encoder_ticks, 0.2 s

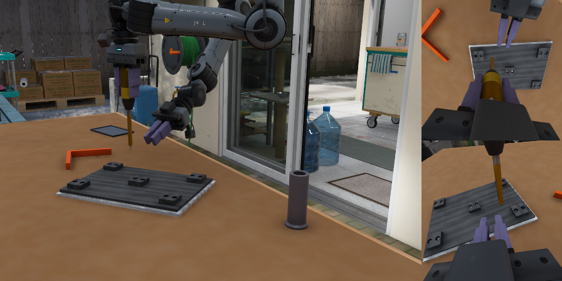R joints -34 6 -28 84 -3 12 -14, 234 2 95, 73 51 -45, 57 -82 0, 14. L joints -10 -5 -26 108 -43 -104 -79, 298 17 228, 1 1 -100, -55 83 0, 35. Torso joints 648. Base. Camera 517 1144 400, -36 -90 -26, -93 37 1
1656,2114,1731,3004,2019,2183,1886,14,1933,1988,1753,3275,1558,861,1145,35,648,0,0,2048

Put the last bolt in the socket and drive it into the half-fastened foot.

1657,2114,1732,3003,2018,2184,1887,14,2009,1986,1695,3170,1574,904,1201,26,648,0,0,2048
